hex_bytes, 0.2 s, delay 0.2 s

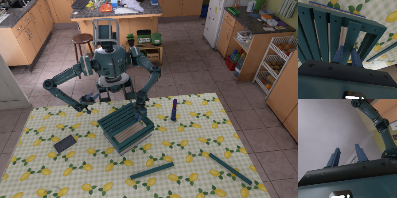R -423 979 1064, 73 -69 -5, 62 61 49, 46. L -97 1087 919, -16 98 -13, 63 0 -78, 25. Base. Camera 1283, -1 70 72, 100 2 0

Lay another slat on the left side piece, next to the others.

80080080080080080094380C7F682C800800800FFF800800800
